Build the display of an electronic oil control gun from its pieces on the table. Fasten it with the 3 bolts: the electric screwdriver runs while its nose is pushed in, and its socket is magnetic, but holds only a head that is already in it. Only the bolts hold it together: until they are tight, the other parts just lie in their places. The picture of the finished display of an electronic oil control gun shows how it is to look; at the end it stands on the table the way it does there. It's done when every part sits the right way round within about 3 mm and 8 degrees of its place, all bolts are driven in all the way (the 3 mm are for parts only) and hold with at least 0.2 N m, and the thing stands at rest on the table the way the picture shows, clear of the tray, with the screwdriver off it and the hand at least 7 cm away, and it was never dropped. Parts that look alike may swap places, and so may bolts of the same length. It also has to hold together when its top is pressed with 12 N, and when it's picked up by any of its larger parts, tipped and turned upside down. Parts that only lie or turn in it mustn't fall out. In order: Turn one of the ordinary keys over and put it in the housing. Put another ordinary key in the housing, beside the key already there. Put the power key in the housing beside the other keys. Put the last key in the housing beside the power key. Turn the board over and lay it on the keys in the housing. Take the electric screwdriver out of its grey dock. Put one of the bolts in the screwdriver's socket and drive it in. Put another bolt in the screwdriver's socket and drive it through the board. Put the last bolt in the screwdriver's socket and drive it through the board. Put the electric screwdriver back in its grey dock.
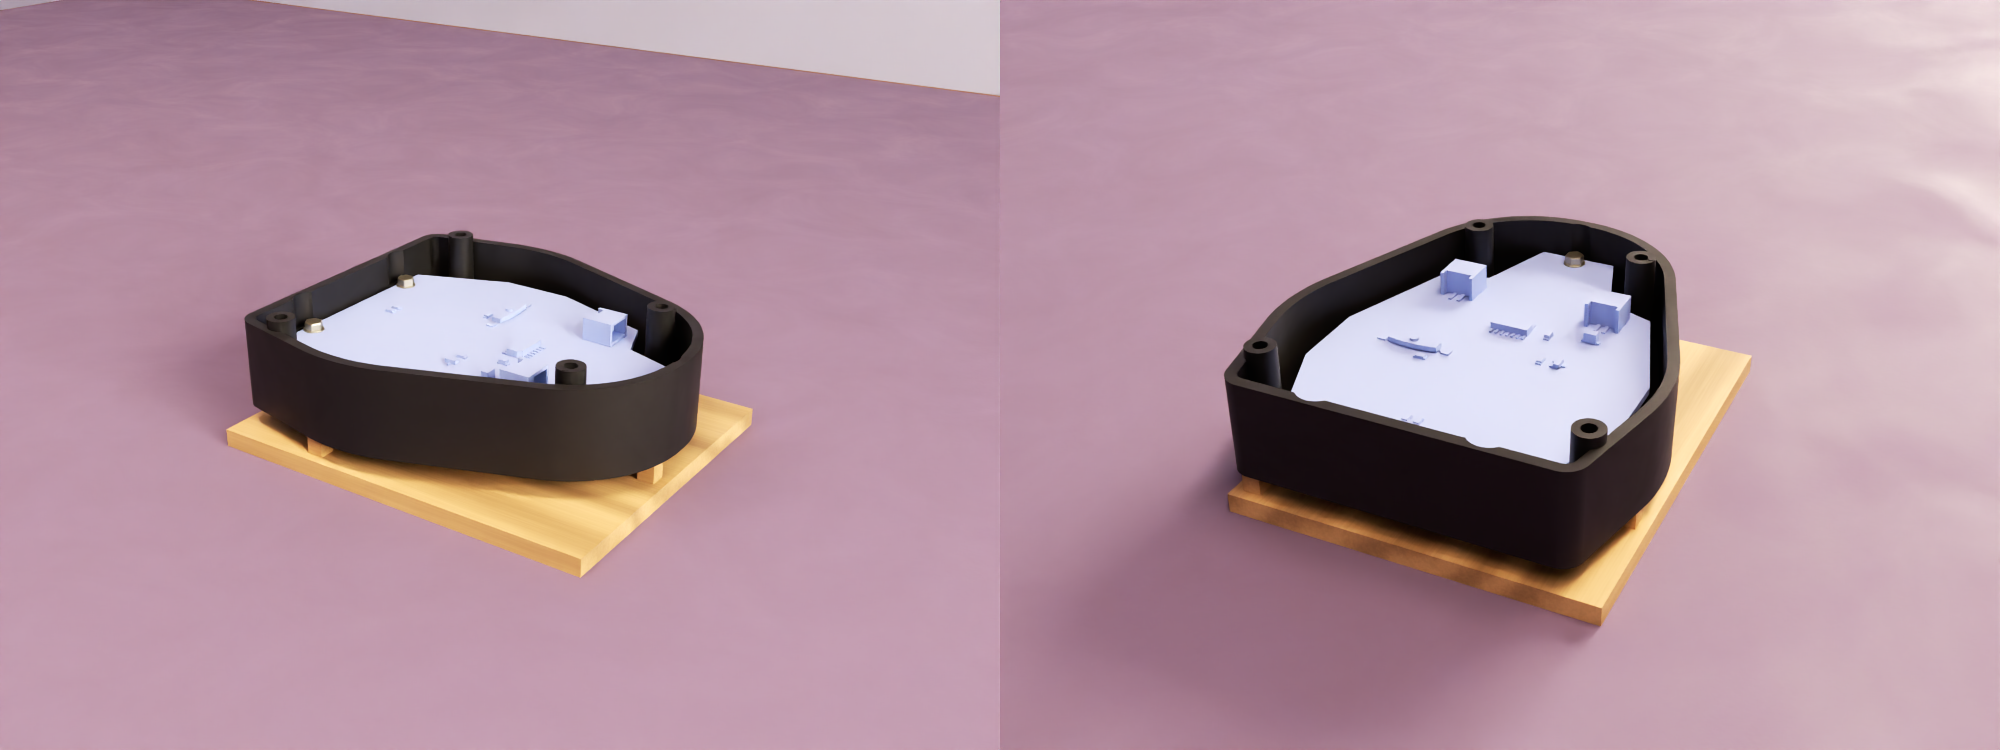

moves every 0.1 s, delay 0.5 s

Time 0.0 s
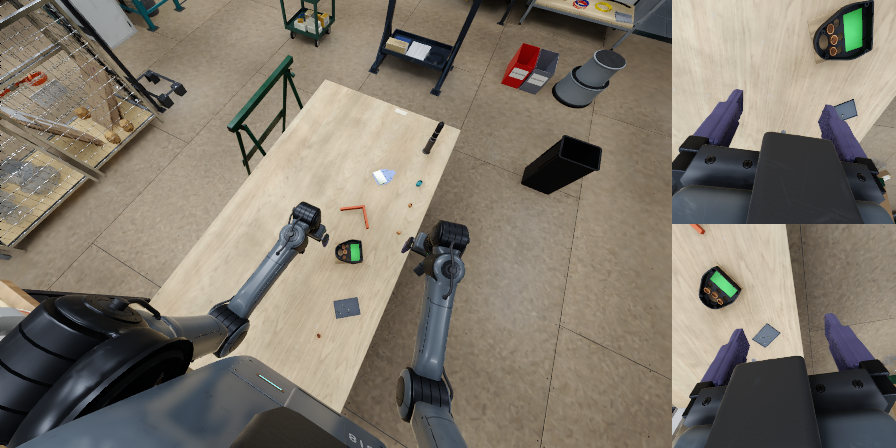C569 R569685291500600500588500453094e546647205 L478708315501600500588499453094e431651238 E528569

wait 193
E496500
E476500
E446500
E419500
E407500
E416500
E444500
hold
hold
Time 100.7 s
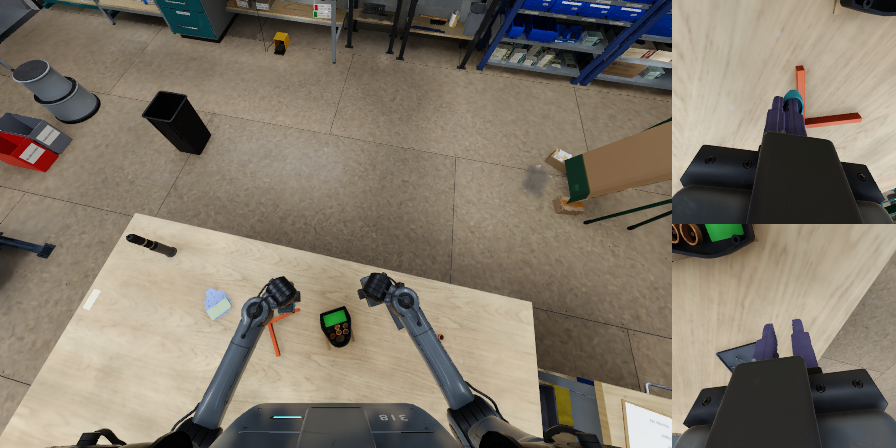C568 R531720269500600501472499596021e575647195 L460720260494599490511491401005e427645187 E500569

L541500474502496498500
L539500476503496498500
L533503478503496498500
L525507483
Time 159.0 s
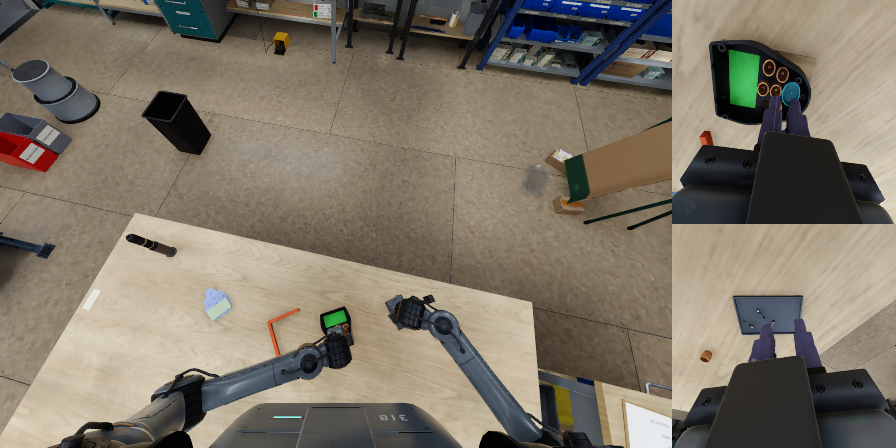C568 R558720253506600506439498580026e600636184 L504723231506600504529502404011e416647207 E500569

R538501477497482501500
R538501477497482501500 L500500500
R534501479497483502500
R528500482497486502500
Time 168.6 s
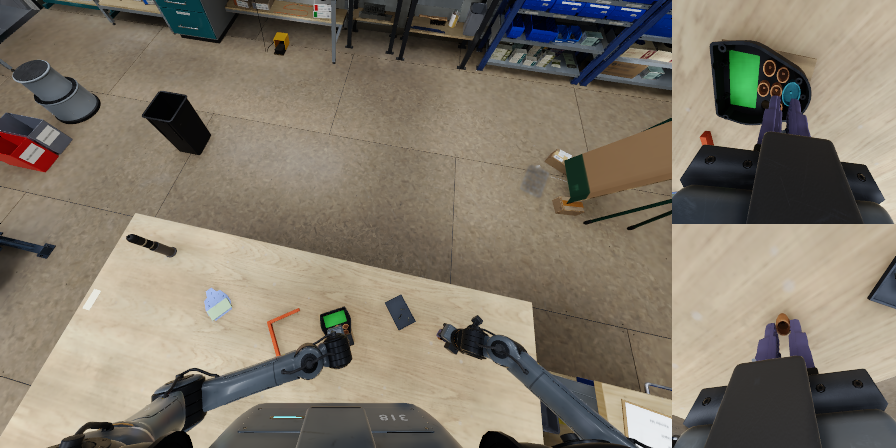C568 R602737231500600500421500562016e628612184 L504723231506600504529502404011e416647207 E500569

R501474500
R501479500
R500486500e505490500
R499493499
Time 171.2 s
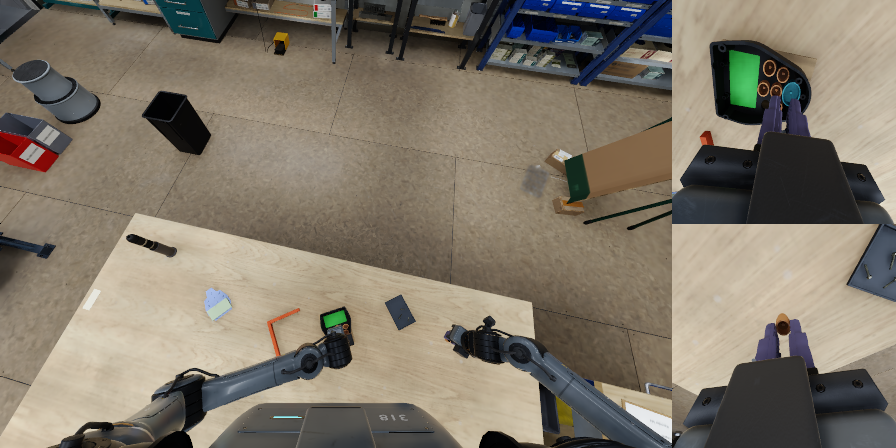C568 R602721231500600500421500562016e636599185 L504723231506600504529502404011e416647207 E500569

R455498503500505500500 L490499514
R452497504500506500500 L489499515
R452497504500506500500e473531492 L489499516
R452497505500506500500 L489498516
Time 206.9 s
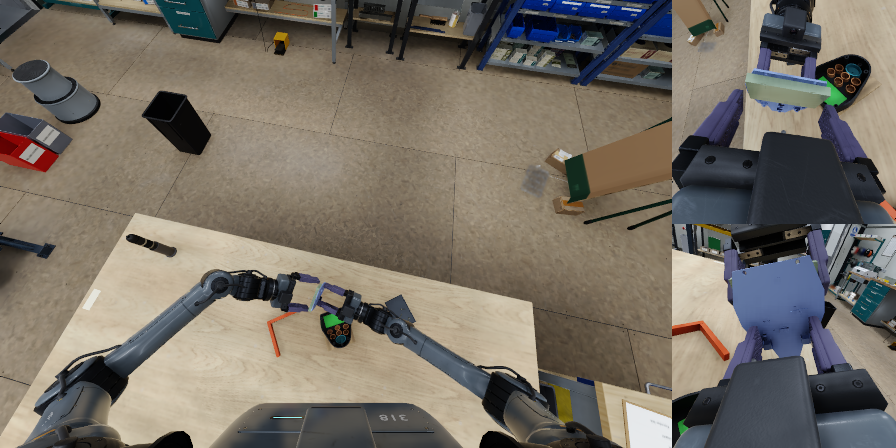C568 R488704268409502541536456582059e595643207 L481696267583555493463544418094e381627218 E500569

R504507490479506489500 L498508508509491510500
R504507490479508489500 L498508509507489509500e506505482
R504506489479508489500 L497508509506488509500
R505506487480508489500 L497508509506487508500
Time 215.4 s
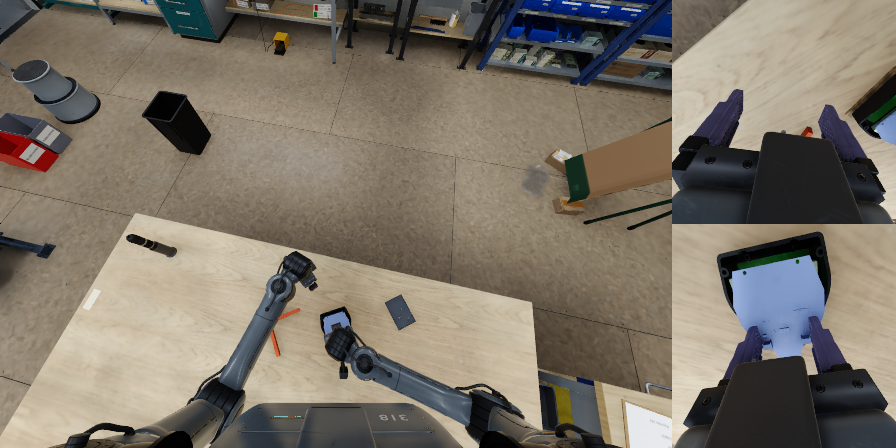C568 R503727233500600501596499529058e583646198 L473719285501600500559499419094e435649204 E500569

R498501504501500500500
R499502503502500500500
R500503501502500501500
R501502500502500501500
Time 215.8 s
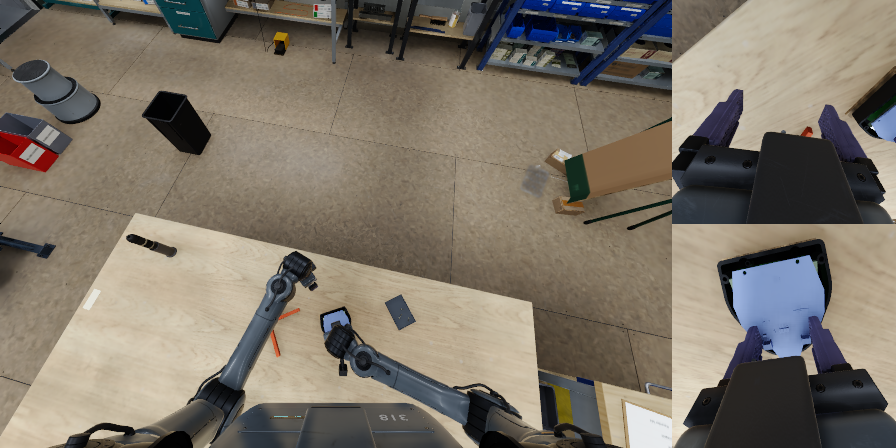C568 R503728235500600501596499529058e582647198 L473719285501600500559499419094e435649204 E500569

R501502499502500501500
R500502500
R500501499501500500500
R500500499500500500500
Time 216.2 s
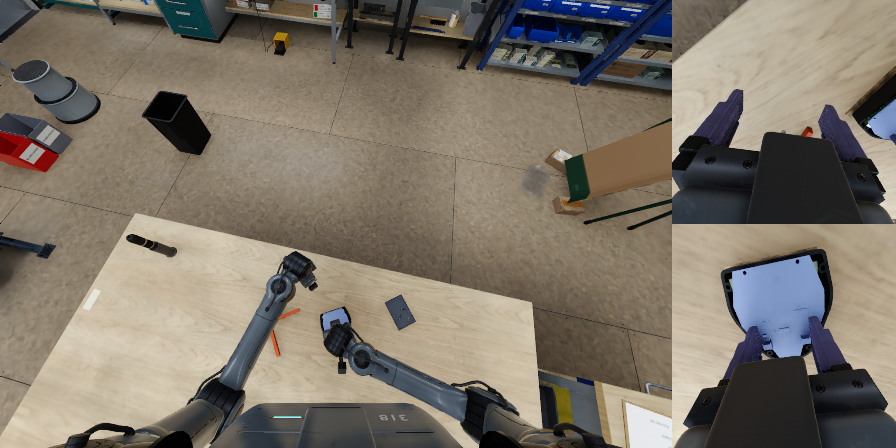C568 R502729236500600503596499529058e582647199 L473719285501600500559499419094e435649204 E500569

R501501499499500499500
R500501499498500499500
R500501500497500499500
hold
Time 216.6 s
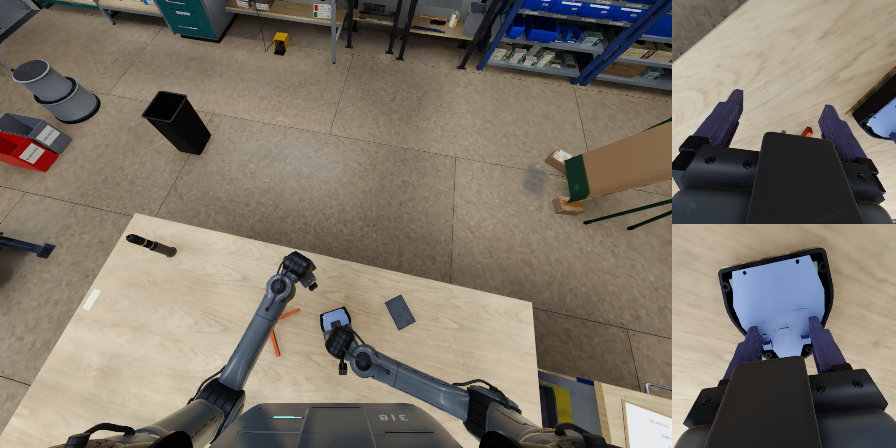C568 R503730236499600505596499529058e583647200 L473719285501600500559499419094e435649204 E500569

R500500500499500500500
hold
hold
hold
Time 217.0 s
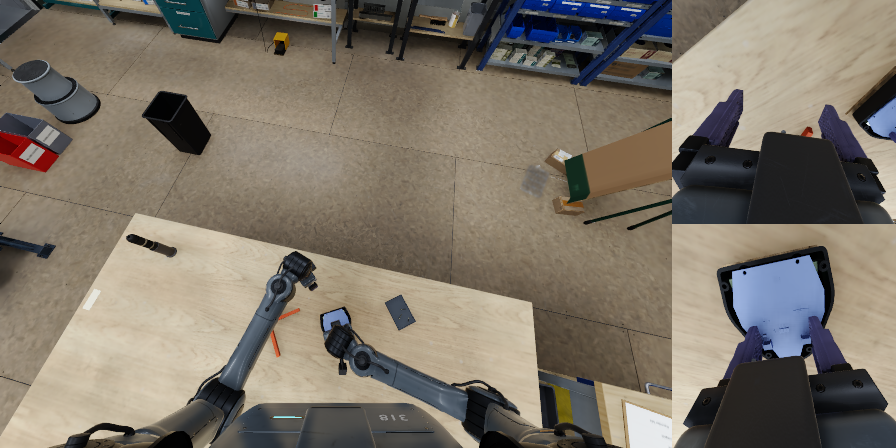C568 R503730235500600503596499529058e582647200 L472719285501600500559499419094e435649204 E500569

hold
hold
hold
hold
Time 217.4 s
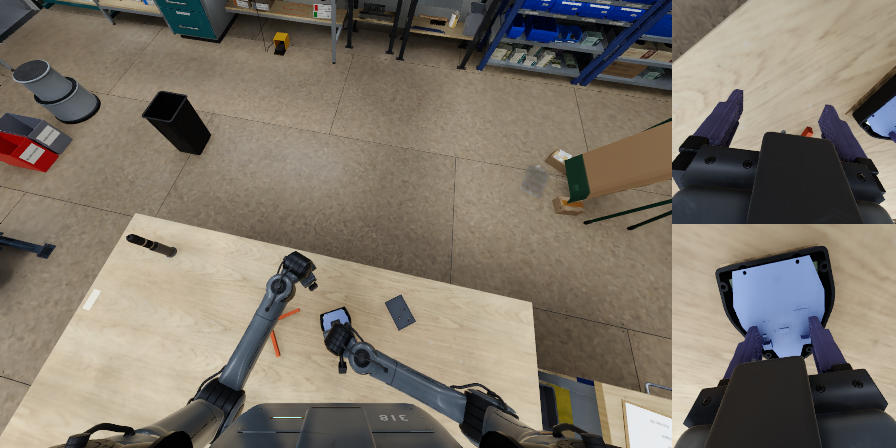C568 R503730235500600501596499529058e581647198 L472719285501600500559499419094e435649204 E500569

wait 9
R500500499499500500500
hold
R500501499
hold
R501501499
R501502498
R501503498
R500502499
R499502500
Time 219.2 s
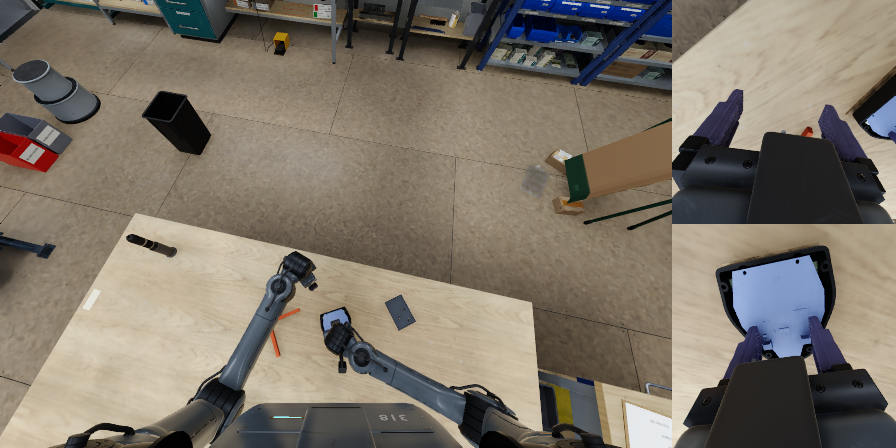C568 R503731235500600501596499529058e580647198 L472719285501600500559499419094e435649204 E500569

R499503500
R500503500
R500502500
R500502500
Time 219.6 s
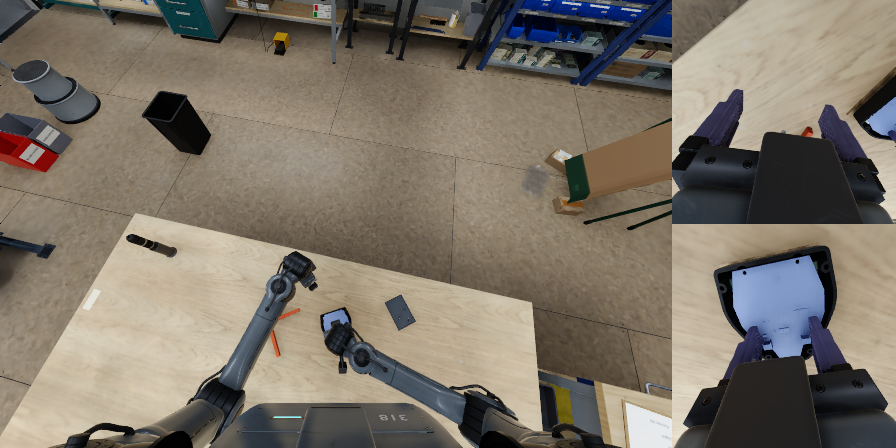C568 R503732235501600501596499529058e580647197 L473719285501600500559499419094e435649204 E500569

hold
hold
hold
hold
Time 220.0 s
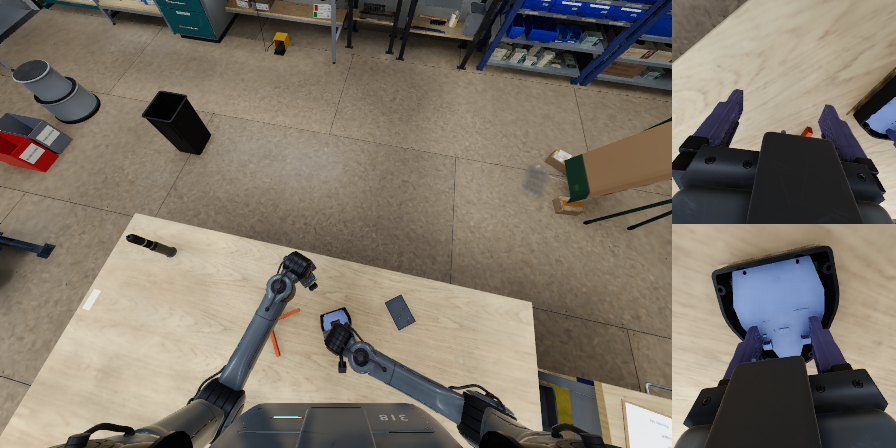C568 R503733235501600500596499529058e580647198 L473719285501600500559499419094e435649204 E500569

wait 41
R500501500500500500515
R500501500500500500503
hold
R500499500
R500497500
R500492500
R500487500
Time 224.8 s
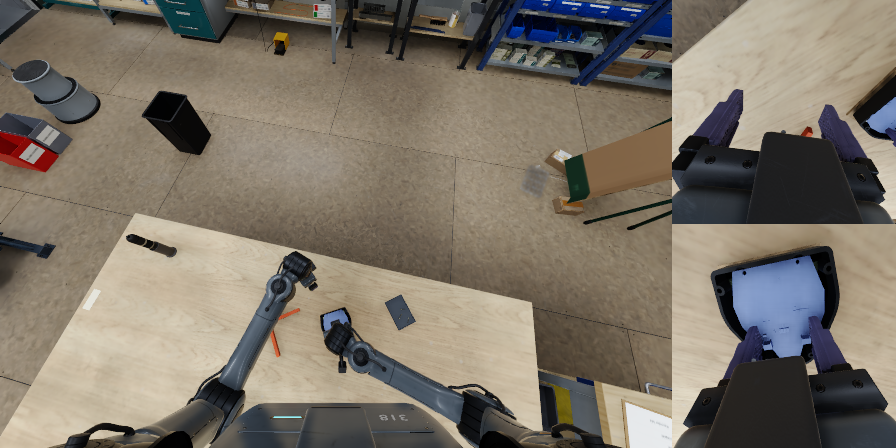C568 R503733235501600501596499529058e579647198 L473719285501600500559499419094e435649204 E500569

R500483500
R500483500
R500487500
R500492500
R500496501
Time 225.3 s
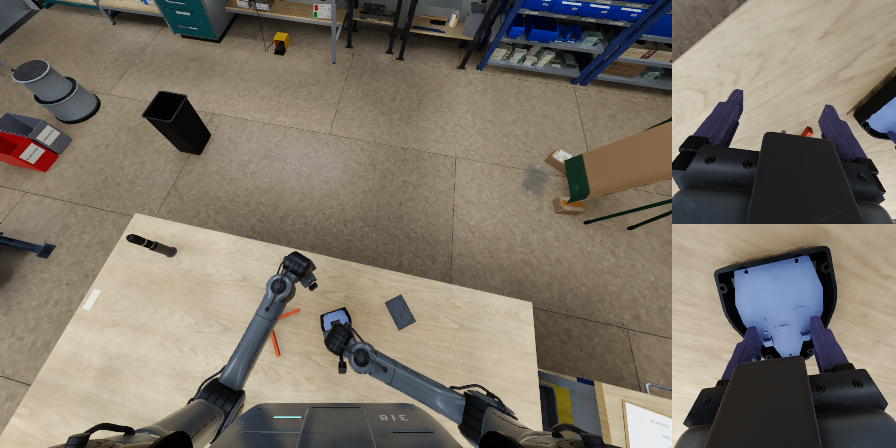C568 R503731235501600501596499529061e580647198 L472719285501600500559499419094e435649204 E500569

hold
R500500500
hold
hold
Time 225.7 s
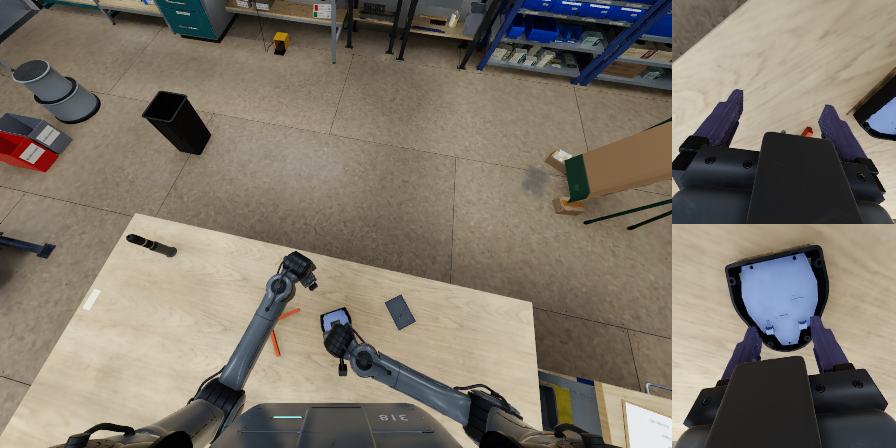C568 R503724235500600501596499529061e582646198 L473719285501600500559499419094e435649204 E500569

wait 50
L496499501501498501500
L490498502502495501466
L479497504504491501500
L470496505507486502500
L461494506508482503500
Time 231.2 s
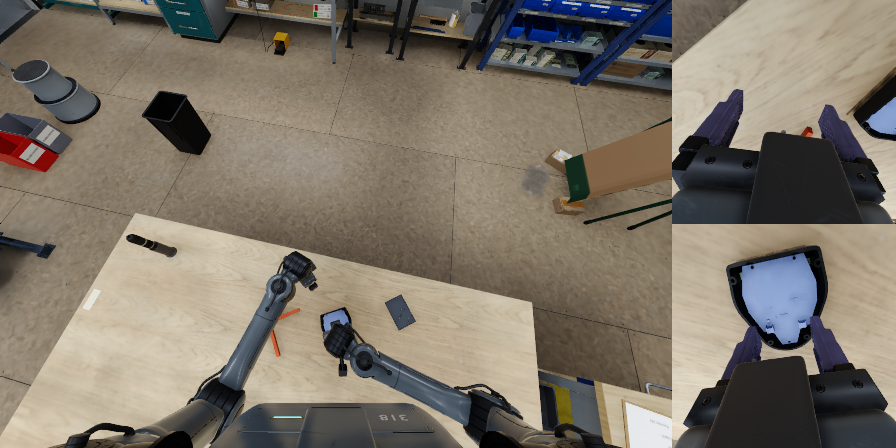C568 R503724235501600501596499529061e583646198 L473719285501600500559499419094e435649204 E500569

L455493507509480503500
L453493508509480502500
L453493508509480501500
L453493508509480501500
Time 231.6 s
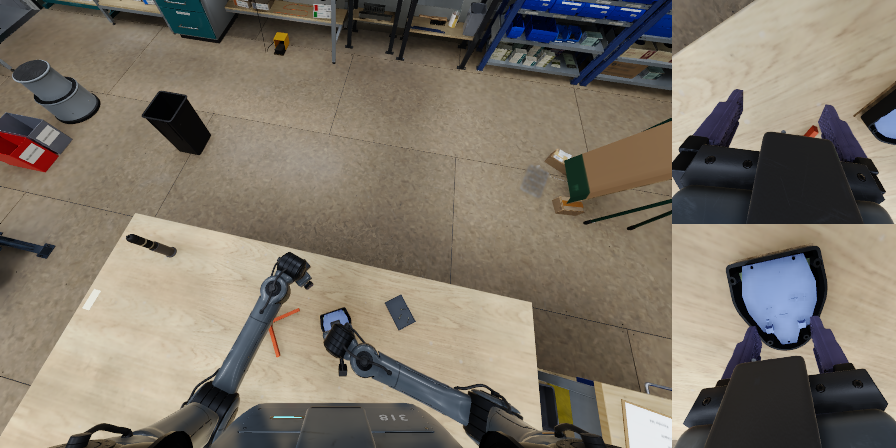C568 R503724235501600501596499529061e583646198 L466718286499600504567504426094e432649202 E500569

L453493508508480501500
L453493508507481500500
L454493508507482499500
L454493507507482499500e516502495
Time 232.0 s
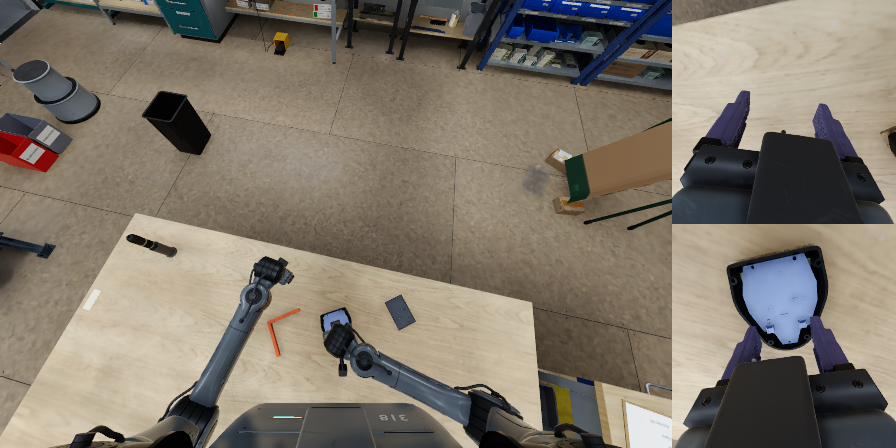C568 R503724235501600501596499529061e583646198 L446715289492598516586515451072e423647196 E500569

L453492508506482499500
L453493508506483498500
L453493508505484498500
L454493506504484498500
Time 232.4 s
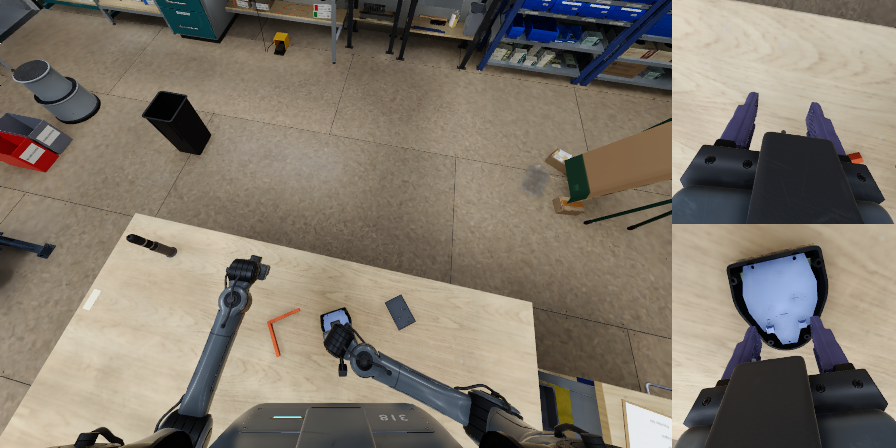C568 R503724235501600501596499529061e583646198 L425712293486596525596519481060e421646191 E500569

L454492507504485497500
L453493506503485497500
L453492507503485497500
L453492507502486496500
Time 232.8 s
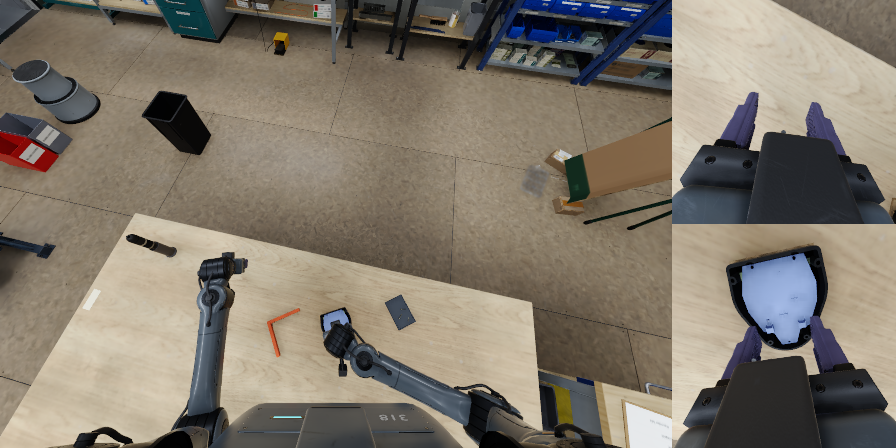C568 R503723235501600501596499529061e583646198 L404709297482594529598516509060e430647191 E500569

L454493506501487496500
L454493506500487496500
L453493506500487496500
L453493506499487496500
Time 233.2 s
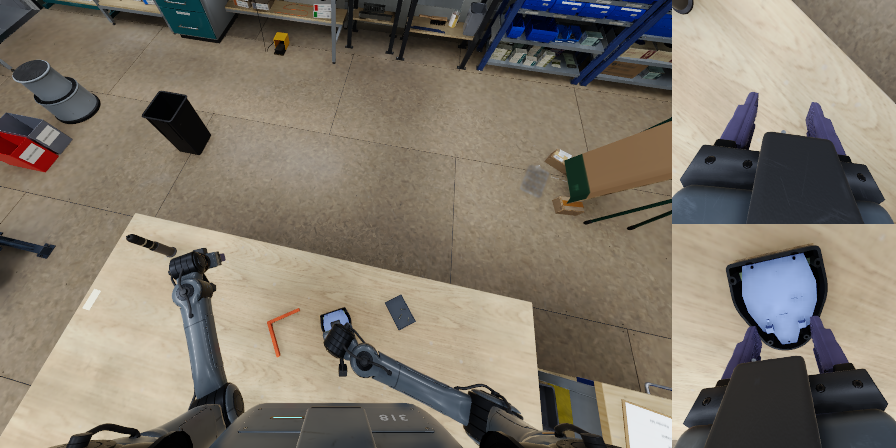C568 R503723235501600501596499529061e583646198 L384706299480593530594510532060e436649201 E500569

L454493505498488496500
L455493505498488496500
L455494505497488496500
L460493504497490497500
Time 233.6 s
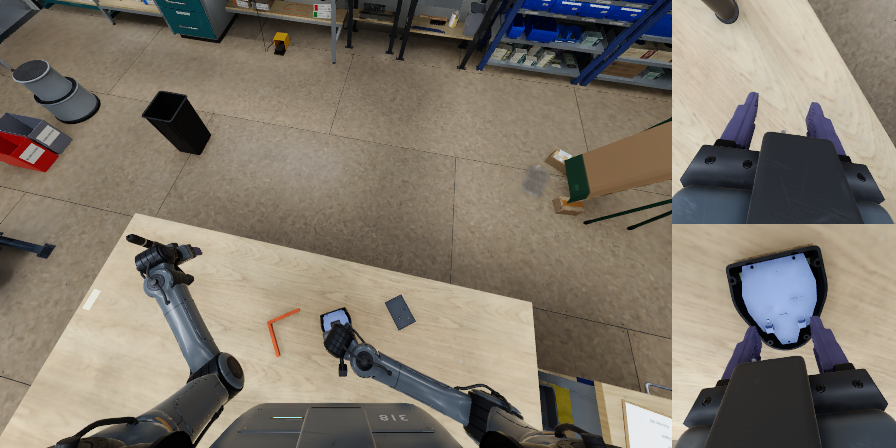C568 R503723235501600501596499529061e583646198 L363703302480594527586503551060e433649216 E500569

L466493503497492497500
L477496502497495498500
L486497502498497499500
L494499501
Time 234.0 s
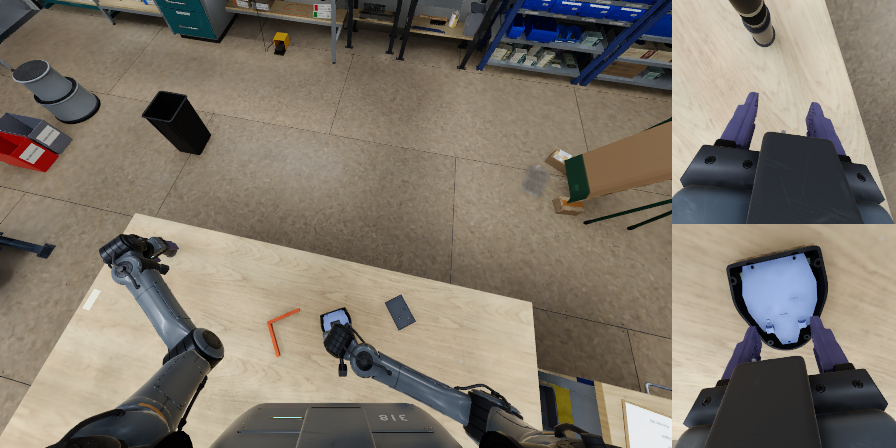C568 R503723235501600501596499529061e583646198 L345700305482596522577500564060e420645230 E500569

hold
hold
hold
hold
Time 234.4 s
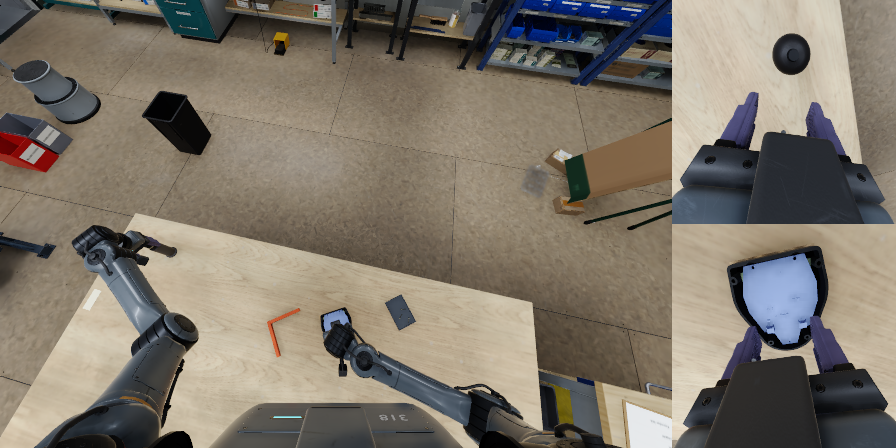C568 R503723235501600501596499529061e583646198 L330698306484598515568500574060e407638238 E500569

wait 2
L499501501
L496502502
L493503506
L488505510
L484506514
L483507515
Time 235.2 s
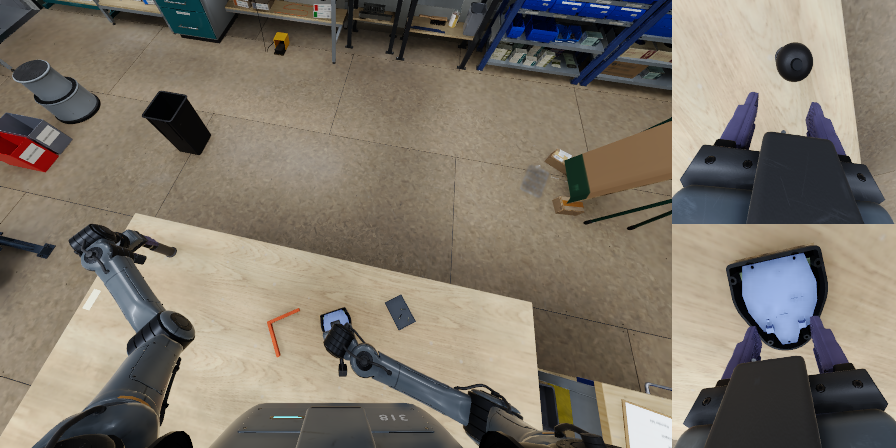C568 R503723235501600501596499529061e583646198 L329697307485598514567500574060e405637239 E500569

L485507513
L488505510
L492504507
L495502505
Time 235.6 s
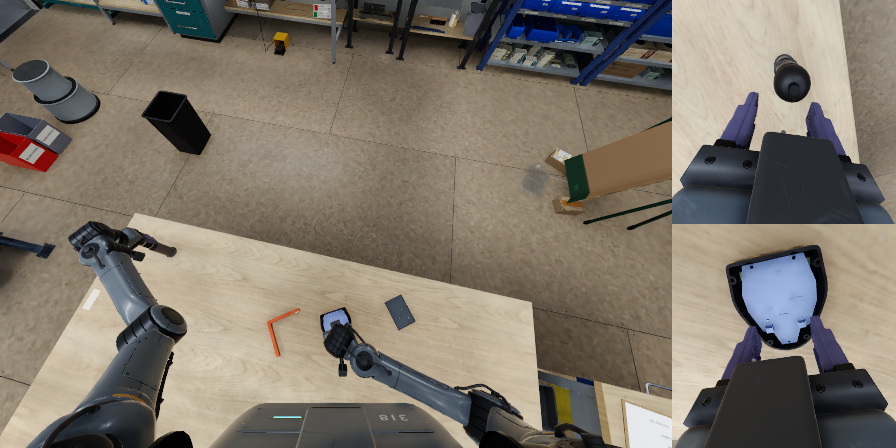C568 R503723235501600501596499529061e583646198 L325700310485598514567500574060e402634243 E500569

L497501502
hold
hold
L501500500500499500460
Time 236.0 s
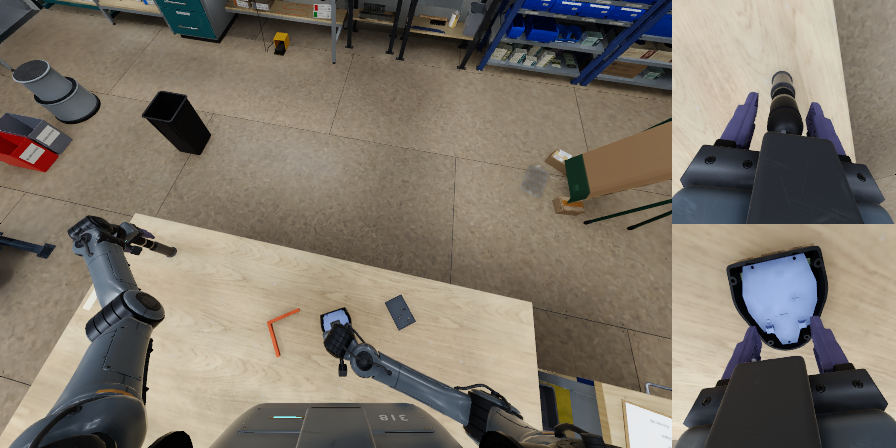C568 R503723235501600501596499529061e583646198 L319702315485598514567500574060e393624250 E500569

L500500500500499500460
L500501500500500500460
hold
L500500501500500500460
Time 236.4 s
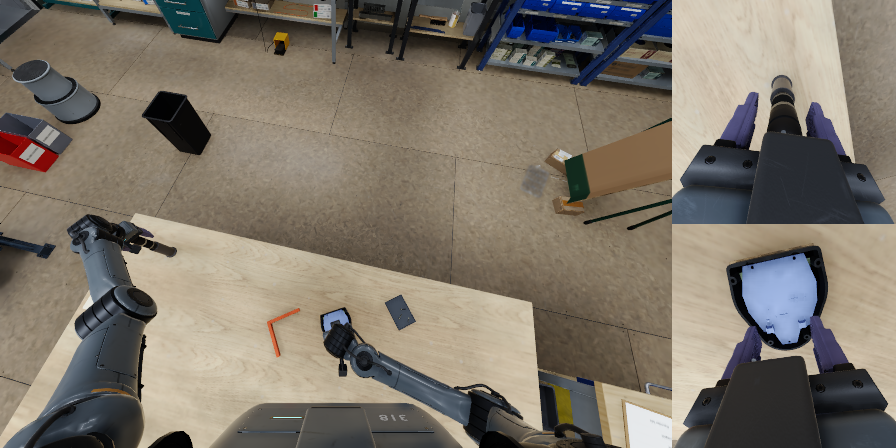C568 R503723235501600501596499529061e583646198 L317703316485598514567500574060e391621252 E500569

L500500501500500500462
hold
hold
L500499500
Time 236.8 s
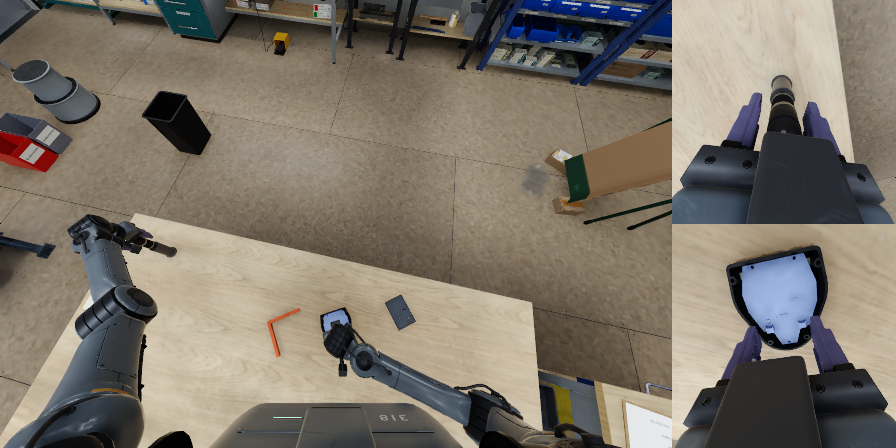C568 R503723235501600501596499529061e583646198 L318703316484598514567500575045e391621252 E500569

L500498500
L500496501
L500491501
L500486501
L500481499
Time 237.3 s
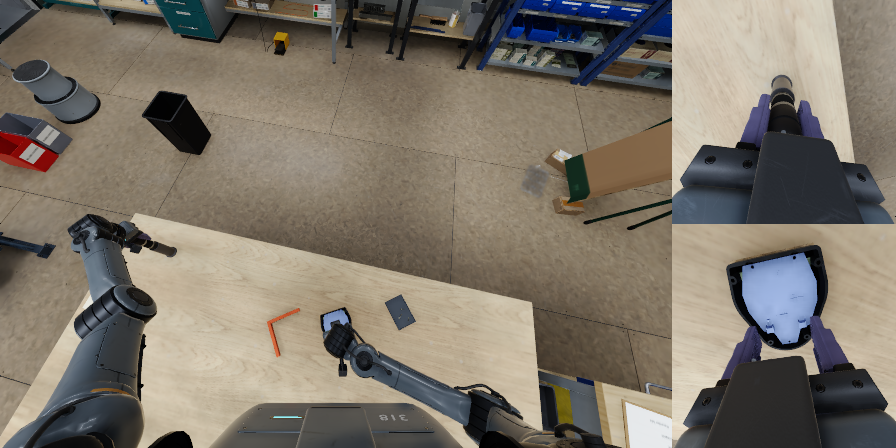C568 R503723235501600501596499529061e583646198 L318703316484598514567500575034e391621252 E500569

L500475499
L499470500
L499468501
L500467501
